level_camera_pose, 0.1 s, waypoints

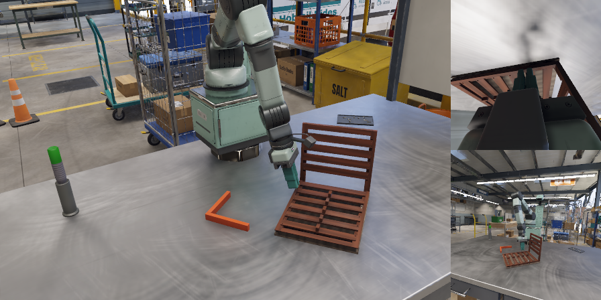R 169 610 987, 24 96 -11, 40 0 91, 6. Camera 656, -3 44 90, 100 6 0
R542652497524596489540500591006

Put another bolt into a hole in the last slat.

R543653496524597489541500591004
